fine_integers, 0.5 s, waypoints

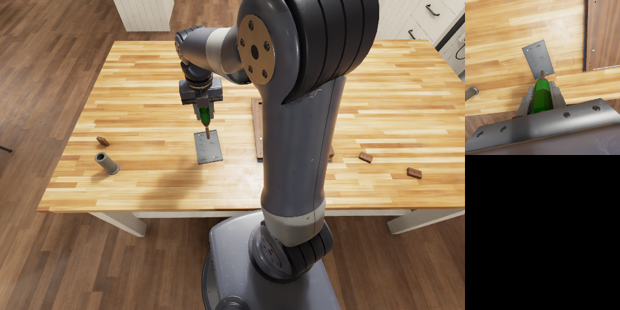R 462 124 975, 0 1 -100, -6 -100 -1, 30. Base. Camera 7 139 1480, 50 -11 -86, -22 -98 0
46221,12441,97496,-31339,985,-19,2955,0,0,0

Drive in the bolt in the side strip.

45698,-3958,95863,-31417,969,21,0,0,-1,0
